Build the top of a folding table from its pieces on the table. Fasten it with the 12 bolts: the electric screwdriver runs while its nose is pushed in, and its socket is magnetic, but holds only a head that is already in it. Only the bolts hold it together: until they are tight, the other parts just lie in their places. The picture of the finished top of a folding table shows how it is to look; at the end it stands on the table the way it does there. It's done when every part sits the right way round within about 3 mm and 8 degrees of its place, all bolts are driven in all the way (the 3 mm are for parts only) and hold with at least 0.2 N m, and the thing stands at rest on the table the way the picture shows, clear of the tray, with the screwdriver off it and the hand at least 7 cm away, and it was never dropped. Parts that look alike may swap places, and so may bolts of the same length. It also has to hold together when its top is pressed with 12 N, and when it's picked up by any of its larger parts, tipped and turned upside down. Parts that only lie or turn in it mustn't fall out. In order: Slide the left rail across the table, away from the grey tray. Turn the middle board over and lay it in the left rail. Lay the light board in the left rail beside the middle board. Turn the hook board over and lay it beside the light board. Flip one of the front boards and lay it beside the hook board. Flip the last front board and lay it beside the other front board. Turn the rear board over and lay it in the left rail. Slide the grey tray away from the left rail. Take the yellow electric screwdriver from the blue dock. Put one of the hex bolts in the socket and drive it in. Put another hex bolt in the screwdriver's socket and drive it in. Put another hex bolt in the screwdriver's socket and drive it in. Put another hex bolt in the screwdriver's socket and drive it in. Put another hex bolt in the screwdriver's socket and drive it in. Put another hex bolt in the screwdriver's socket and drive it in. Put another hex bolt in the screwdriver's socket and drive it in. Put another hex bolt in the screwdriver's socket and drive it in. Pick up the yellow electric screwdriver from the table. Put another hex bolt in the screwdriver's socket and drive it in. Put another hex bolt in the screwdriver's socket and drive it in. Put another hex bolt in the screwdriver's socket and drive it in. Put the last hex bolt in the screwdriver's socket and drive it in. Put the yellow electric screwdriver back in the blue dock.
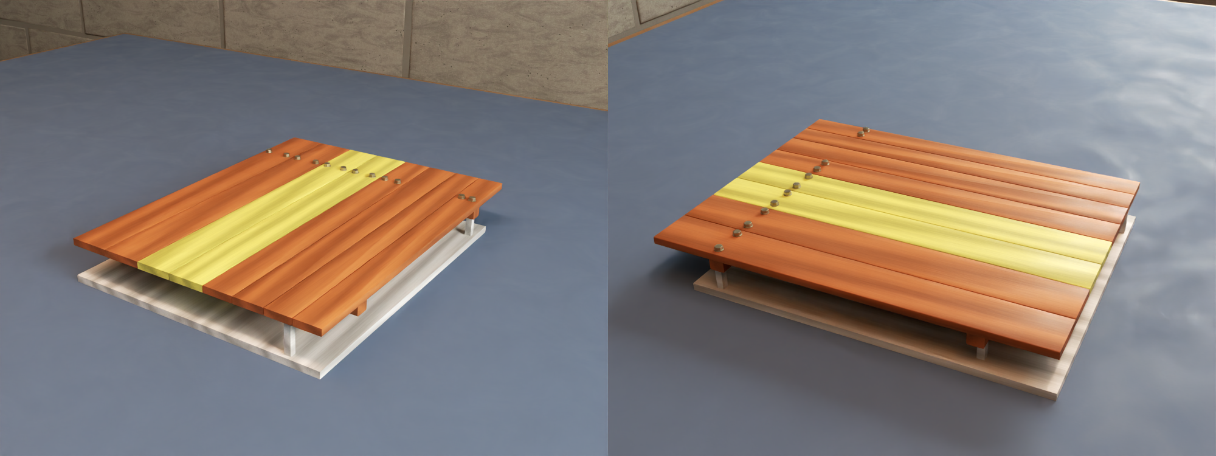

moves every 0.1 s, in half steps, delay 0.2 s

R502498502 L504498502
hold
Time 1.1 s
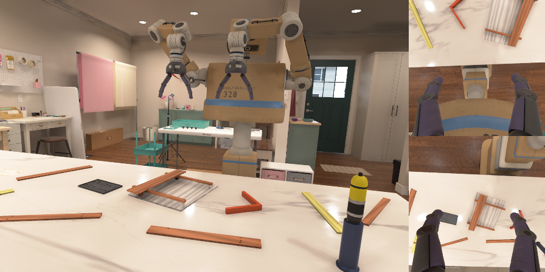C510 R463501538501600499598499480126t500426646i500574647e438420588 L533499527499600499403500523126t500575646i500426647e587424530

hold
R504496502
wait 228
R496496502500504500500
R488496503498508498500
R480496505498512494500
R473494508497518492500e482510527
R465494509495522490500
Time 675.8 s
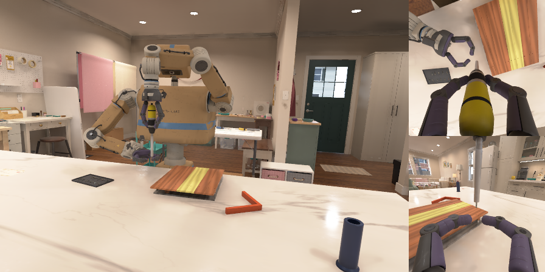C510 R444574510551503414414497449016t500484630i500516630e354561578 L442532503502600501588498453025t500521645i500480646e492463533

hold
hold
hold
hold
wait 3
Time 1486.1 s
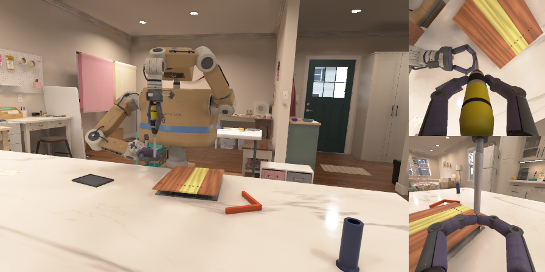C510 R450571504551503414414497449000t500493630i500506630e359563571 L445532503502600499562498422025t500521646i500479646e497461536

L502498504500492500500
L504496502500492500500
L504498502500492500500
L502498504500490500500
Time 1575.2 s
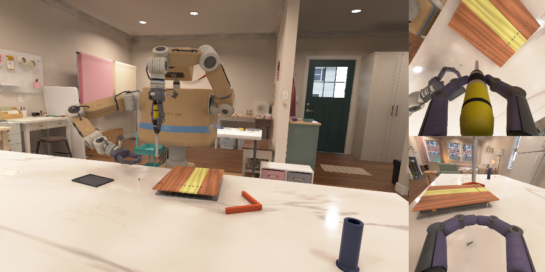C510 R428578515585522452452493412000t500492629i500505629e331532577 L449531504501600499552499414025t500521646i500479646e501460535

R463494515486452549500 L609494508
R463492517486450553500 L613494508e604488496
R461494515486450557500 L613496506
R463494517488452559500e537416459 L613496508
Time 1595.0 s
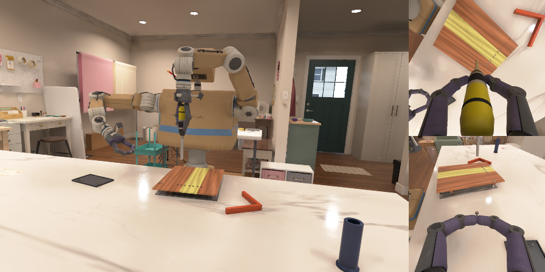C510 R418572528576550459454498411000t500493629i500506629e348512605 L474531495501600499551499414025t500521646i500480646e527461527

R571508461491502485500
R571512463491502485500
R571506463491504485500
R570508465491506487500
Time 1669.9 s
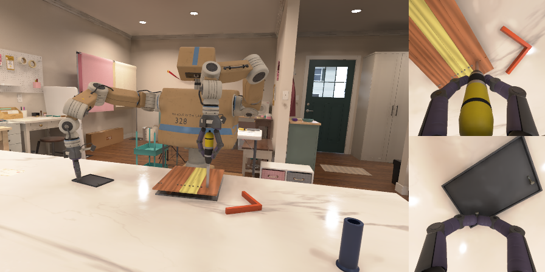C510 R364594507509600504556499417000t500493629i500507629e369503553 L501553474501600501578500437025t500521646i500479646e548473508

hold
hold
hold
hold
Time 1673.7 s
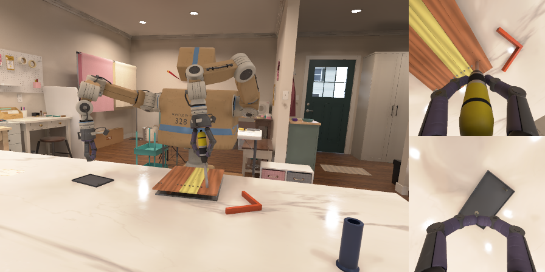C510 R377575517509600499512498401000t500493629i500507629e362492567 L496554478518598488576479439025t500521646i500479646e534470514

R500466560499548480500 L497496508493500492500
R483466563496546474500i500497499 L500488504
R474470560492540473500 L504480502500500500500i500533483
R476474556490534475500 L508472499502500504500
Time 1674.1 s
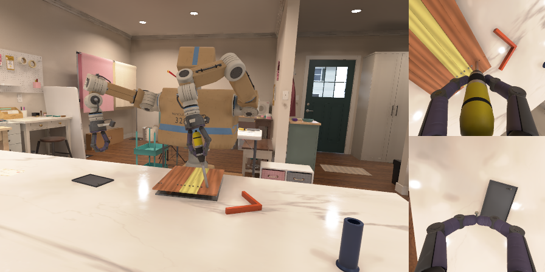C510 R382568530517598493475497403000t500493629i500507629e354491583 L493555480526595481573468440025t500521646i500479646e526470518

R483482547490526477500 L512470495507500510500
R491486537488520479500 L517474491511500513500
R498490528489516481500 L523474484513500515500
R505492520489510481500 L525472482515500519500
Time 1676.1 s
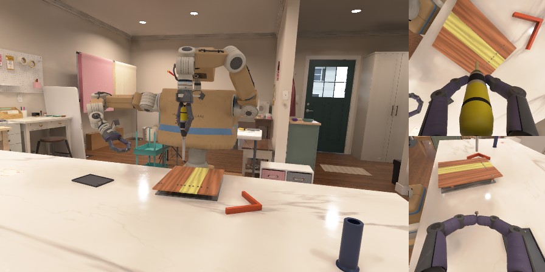C510 R409570533572556459452498412000t500493629i500506629e349512612 L476532494502600500553499415025t500521646i500479646e527461527

R573510460489500483500 Le500496494
R571514463491500483500e509538429
R573506460491502485500
R572514465493504484500t500502499
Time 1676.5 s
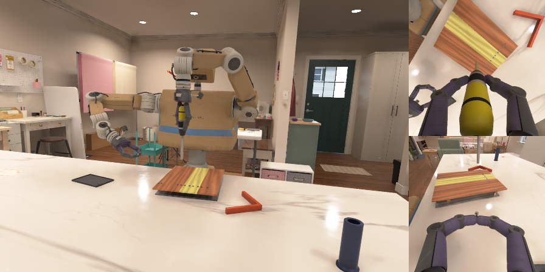C510 R427574523580543458454498411000t500493629i500506629e349513595 L474531495502600500551499414025t500521646i500479646e526462528

R571506463491504487500
R570506465491506487500i500497499
R570506467491508487500
R564506467491508487500t500502499
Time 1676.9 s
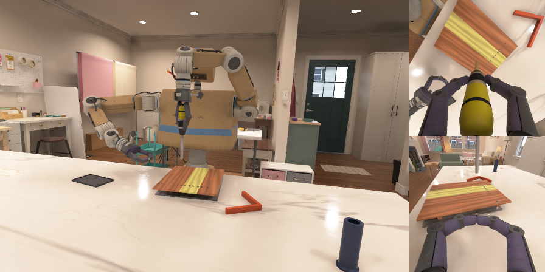C510 R442576515583532455453498412000t500493629i500506629e352521581 L474531495502600500551499414025t500521646i500479646e526461529

R562504469491510489500
R560502473491512489500t500503499e539544457
R558502476493514490500
R554502478493514490500
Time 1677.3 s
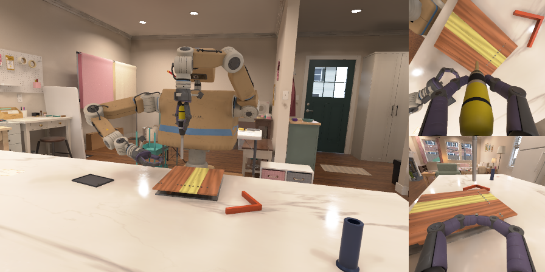C510 R456577507583521449449497414000t500493629i500506629e359531570 L474531495502600500551499414025t500521646i500479646e525461529

R551500482493516492500i500496498
R547498484493516492500
R543496487493518492500
R537494489494520494500
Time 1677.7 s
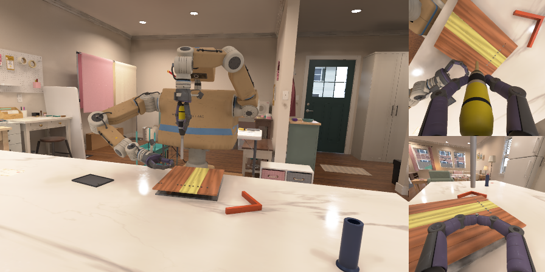C510 R467578502579513440440497420000t500494630i500506629e367540563 L474531495502600500551499414025t500521646i500479646e526461528

R534494493494520494500
R530492498496522494500
R524490502496522496500e542542499
R520488504496524498500
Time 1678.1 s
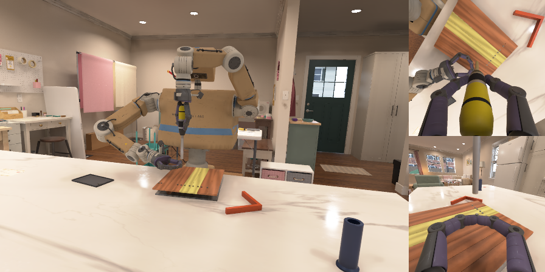C510 R475577499571506430430497429000t500494630i500506629e375550561 L474531495502600500551499414025t500521646i500479646e526461528

R517488507498524498500
R515488507498520498500
R510488503498516500500
R510488497500512500500
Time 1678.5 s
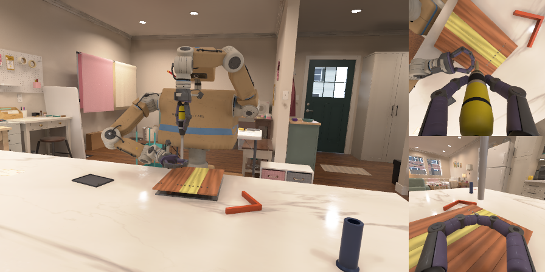C510 R479575499559503419419497441000t500494630i500506629e384559562 L474531495502600500551499414025t500521646i500479646e525461528

R510490495500508500500
R508492493
R508492495
R506494496
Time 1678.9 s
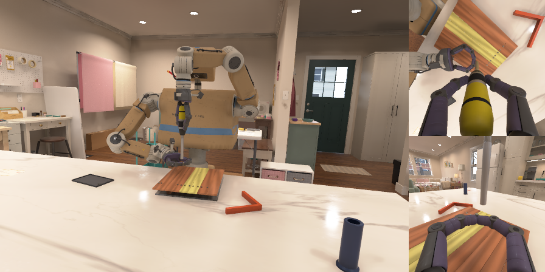C510 R481573498551503414414497449000t500494630i500506629e390564563 L474531495502600500551499414025t500521646i500479646e525461528

hold
hold
hold
hold
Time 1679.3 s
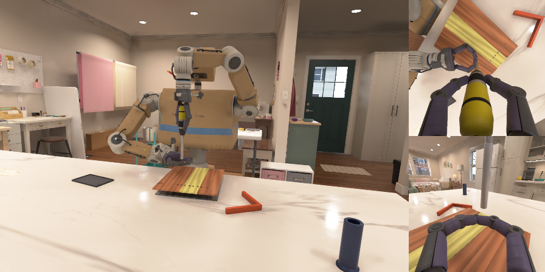C510 R481573497551503414414497449000t500494630i500506629e391564562 L474531495502600500551499414025t500521646i500479646e525461528

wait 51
R500500502
R500500504
R499502508
R497502510
R497502512500496500500
R495502510500490500500e475478494
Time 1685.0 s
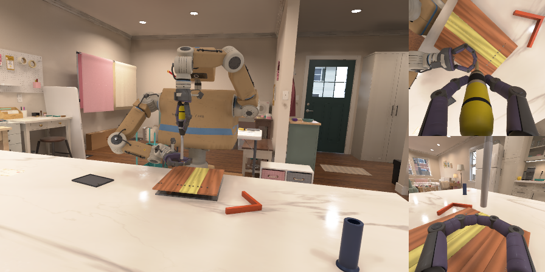C510 R481573497551503414414497449000t500494630i500506629e391564563 L474531495502600500551499414025t500521646i500479646e526461528

R494502504500484500500
R492504499500482502500
R488508497502478502500
R484508497502476502500
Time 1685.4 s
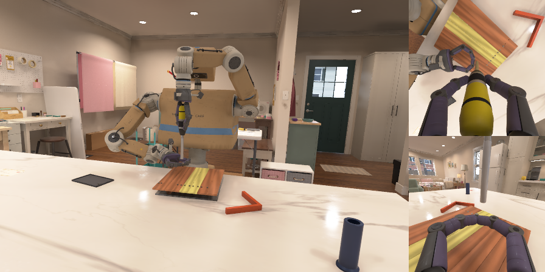C510 R480574499556503417417497444000t500494630i500506629e386561562 L474531495502600500551499414025t500521646i500479646e526461528

R480506501504476504500
R476504506504478506500
R471502508504478506500 L504496504
R467502513506480506500
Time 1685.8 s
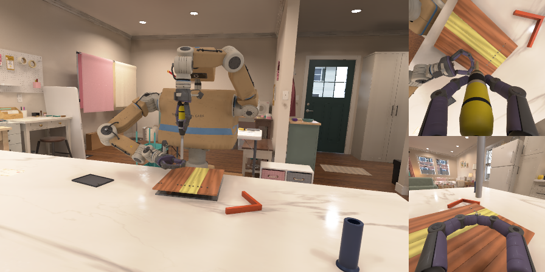C510 R477576499567504426426497433000t500494630i500506629e377552561 L474531495502600500551499414025t500521646i500479646e526461528

R463500515507482508500e460448507
R459498517507482510500
R455496521507484510500
R454494524507486510500
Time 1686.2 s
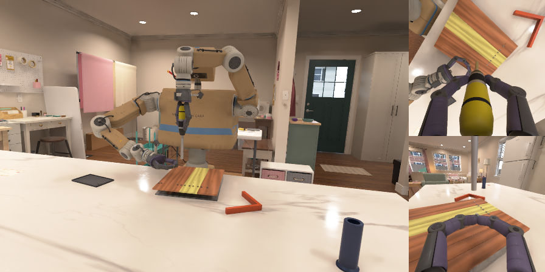C510 R470578501577510437437497423000t500494630i500506629e369542563 L474531496502600500551499414025t500521646i500479646e526461528

R450492526507488510500
R444490530507488512500e464448535
R440490535507490514500 L504498502
R438490535507490514500
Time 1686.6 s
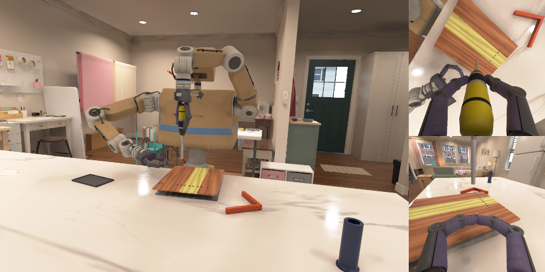C510 R458577507583520447446497416000t500494630i500506629e360532569 L474531496502600500551499414025t500521646i500479646e526461528

R439490537507492514500
R435486539507494514500
R435486539507496516500i500496498
R431484541509496515500
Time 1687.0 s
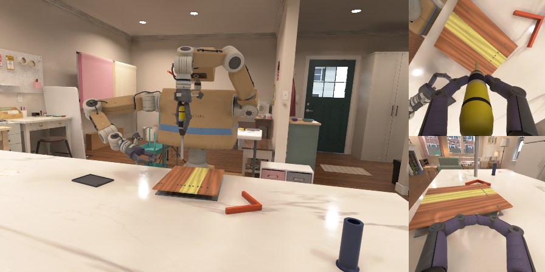C510 R444576514583530454452497412000t500494630i500506629e353522580 L474531495502600500551499414025t500521646i500479646e526461528

R431484541509498517500
R431484541507500518500
R431484541507500518500i500496497
R431482541509502517500
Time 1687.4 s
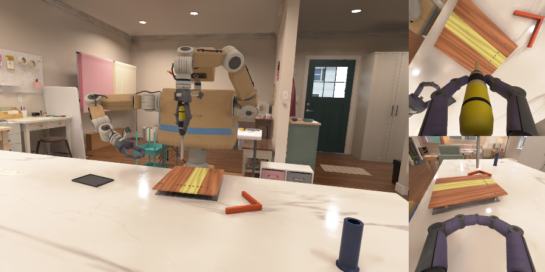C510 R428573523580542457454497411000t500494630i500506629e349515596 L474531495502600500551499414025t500521646i500479646e526461528

R433482539509504517500
R433480539509504517500
R435480539511504517500t500503498i500497499
R438480535511504517500
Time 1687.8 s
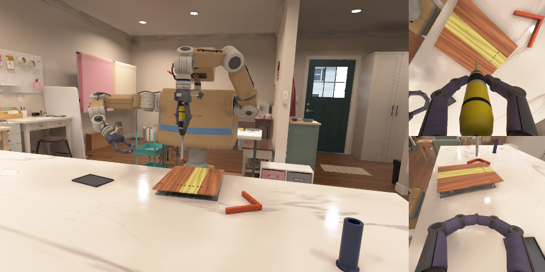C510 R414571531574552458452497412000t500494630i500505629e349513612 L474531495502600500551499414025t500521646i500479646e526461528

R438482533511506519500
R438484531511506519500
R444484528511506517500
R450484524511506517500
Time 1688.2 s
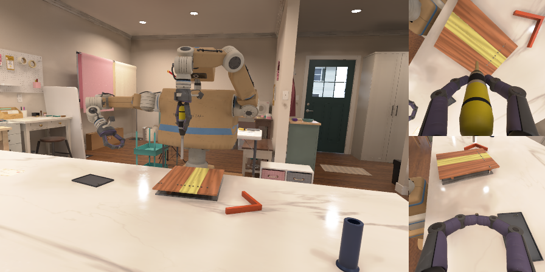C510 R400567539566563459449498414000t500494630i500505629e351514622 L474531495502600500551499414025t500521646i500479646e526461528

R453484520511506519500
R459486515511504519500
R465488509513504519500
R472492502513502519500
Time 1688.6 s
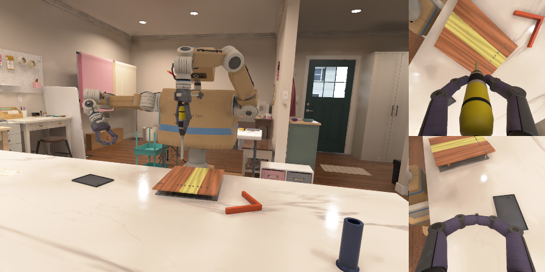C510 R386564545554575462444498417000t500494630i500505629e351514624 L474531495502600500551499414025t500521646i500479646e526461528

R480494496511498519500
R485496489512494521500
R495498484514492521500
R502502476514488521500
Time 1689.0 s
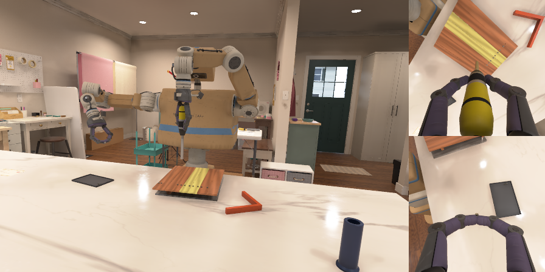C510 R379563546543585468443498418000t500494630i500505629e350511619 L474531495502600500551499414025t500521646i500479646e526461528

R512506467514482521500e498458416
R521512460512474523500e507448407
R530518452512468527500e518442394
R536522449510464527500e530444387 Le496504502
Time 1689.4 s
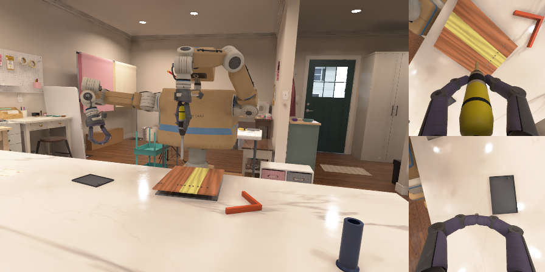C510 R378564541532593480451499413000t500494630i500505629e349505604 L474531495502600500551499414025t500521646i500479646e526460527

R538520447508462525500e540444391
R535518453505464520500e545450406
R528516466503472516500
R518508479501482510500
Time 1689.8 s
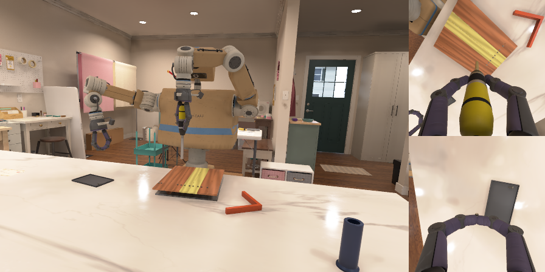C510 R384568530517598495476499403000t500494630i500505629e355492581 L475531495502600500551499414025t500521646i500479646e526460528

hold
R504498502
R504498502498500500500
hold
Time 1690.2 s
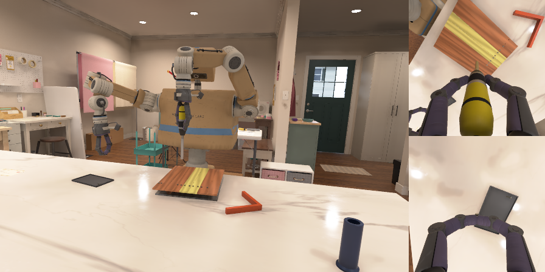C510 R387571525510600499490500400000t500494630i500505629e360488571 L474531495502600500551499414025t500521646i500479646e526461528

hold
R502496502
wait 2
R500498500
R492500499500504500500
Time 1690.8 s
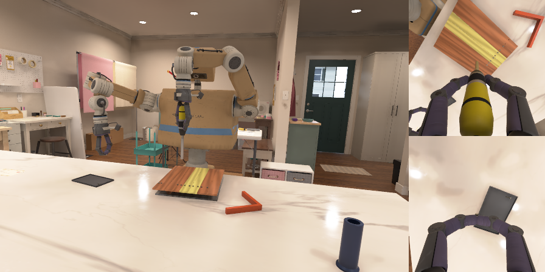C510 R387571525510600498490499400000t500494630i500505629e360489571 L474531495502600500551499414025t500521646i500479646e526461528

R481506493500506500500
R469512488500510502500e500504496
R459516485500514502500
R448520482500518500500
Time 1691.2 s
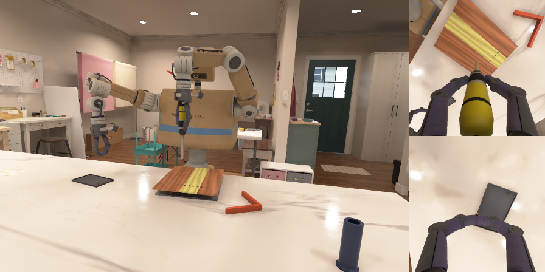C510 R385572524510599498488499401000t500494630i500505629e360489571 L475531495502600500551499414025t500521646i500479646e526461528

R444528480498520500500
R450536482498522502500
R461540485498520502500
R477544490498518502500
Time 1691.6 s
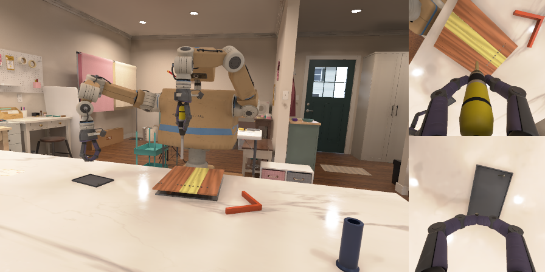C510 R373579519510599497474499404000t500494630i500505629e359492571 L474531495502600500551499414025t500521646i500479646e526461528

R488546495500516502500
R496542498500510500500
R500534502498506500500
R502524502
